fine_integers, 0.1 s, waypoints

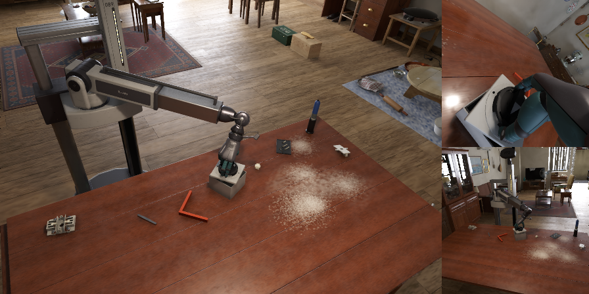R 598 450 886, -10 -7 -99, 63 -78 -1, 82, tips 15 1 123, 24 98 121, 6 97 123, -7 29 64, -17 31 57. Base. Camera 1477 -110 1919, -65 38 -66, 48 88 3
59841,45003,88600,29262,10318,-1872,8217,1546,56,12273,2403,9799,12078,620,9747,12292,-746,2873,6403,-1681,3055,5692,0,0,0

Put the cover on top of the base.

59869,45081,87728,29253,10326,-1961,6844,1637,3518,11839,2236,8307,12313,640,7529,12184,-773,2891,6262,-1613,3060,5753,4,-45,0
